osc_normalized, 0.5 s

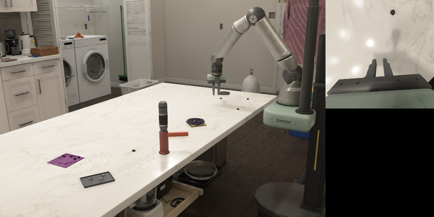R 505 9 79, 6 -9 -99, -81 -58 0, 19. Base. Camera -461 1952 604, 56 -78 -28, -82 -57 -3

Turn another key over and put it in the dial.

[0.156, -0.643, -0.057, -0.211, -0.142, -0.155, 0.61, 0.000, 0.000, 0.000]
